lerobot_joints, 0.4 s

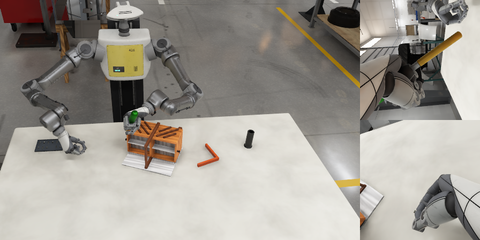R joints 38 58 -34 102 85 -63 64, 650 -237 82, -29 73 -62, 89 -3 -45, 0, tips 19 46 123, 19 57 124, 7 47 75, -11 45 66. L joints 61 32 -33 75 -102 41 101, 804 -3 279, 83 -20 -52, 11 97 -21, 0, tips 22 -64 115, 22 -41 73, 5 -40 74, -10 -36 68. Torso joints 635. Base. Camera 2077 -6 1333, -78 15 -60, 15 99 5
{"right_j1.pos": 37.7, "right_j2.pos": 58.2, "right_j3.pos": -33.9, "right_j4.pos": 102.1, "right_j5.pos": 85.1, "right_j6.pos": -62.6, "right_j7.pos": 63.7, "right_grip.pos": 0, "right_thumb_x.pos": 18.8, "right_thumb_y.pos": 45.8, "right_thumb_z.pos": 122.9, "right_index_x.pos": 19.4, "right_index_y.pos": 57.2, "right_index_z.pos": 123.6, "right_middle_x.pos": 6.8, "right_middle_y.pos": 46.8, "right_middle_z.pos": 74.8, "right_ring_x.pos": -10.6, "right_ring_y.pos": 44.6, "right_ring_z.pos": 66.1, "left_j1.pos": 61.4, "left_j2.pos": 32.3, "left_j3.pos": -32.7, "left_j4.pos": 74.8, "left_j5.pos": -101.5, "left_j6.pos": 40.6, "left_j7.pos": 100.8, "left_grip.pos": 0, "left_thumb_x.pos": 22.4, "left_thumb_y.pos": -63.5, "left_thumb_z.pos": 115.5, "left_index_x.pos": 21.8, "left_index_y.pos": -40.9, "left_index_z.pos": 73.1, "left_middle_x.pos": 5.5, "left_middle_y.pos": -39.6, "left_middle_z.pos": 73.5, "left_ring_x.pos": -10.3, "left_ring_y.pos": -35.6, "left_ring_z.pos": 67.5, "t1.pos": 634.5, "forward.pos": 0.0, "left.pos": 0.0, "turn_left.pos": 0.0}

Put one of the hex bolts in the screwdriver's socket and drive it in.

{"right_j1.pos": 32.2, "right_j2.pos": 52.6, "right_j3.pos": -33.2, "right_j4.pos": 111.4, "right_j5.pos": 59.9, "right_j6.pos": -55.9, "right_j7.pos": 104.6, "right_grip.pos": 0, "right_thumb_x.pos": 19.6, "right_thumb_y.pos": 49.4, "right_thumb_z.pos": 120.9, "right_index_x.pos": 19.6, "right_index_y.pos": 54.6, "right_index_z.pos": 122.7, "right_middle_x.pos": 6.6, "right_middle_y.pos": 47.0, "right_middle_z.pos": 75.2, "right_ring_x.pos": -10.6, "right_ring_y.pos": 44.6, "right_ring_z.pos": 66.2, "left_j1.pos": 69.7, "left_j2.pos": 21.4, "left_j3.pos": -33.8, "left_j4.pos": 53.2, "left_j5.pos": -104.5, "left_j6.pos": 39.3, "left_j7.pos": 112.2, "left_grip.pos": 0, "left_thumb_x.pos": 24.5, "left_thumb_y.pos": -71.2, "left_thumb_z.pos": 109.7, "left_index_x.pos": 21.8, "left_index_y.pos": -48.9, "left_index_z.pos": 60.1, "left_middle_x.pos": 6.5, "left_middle_y.pos": -47.6, "left_middle_z.pos": 61.5, "left_ring_x.pos": -11.7, "left_ring_y.pos": -45.7, "left_ring_z.pos": 57.8, "t1.pos": 634.5, "forward.pos": -0.1, "left.pos": -0.1, "turn_left.pos": 0.0}
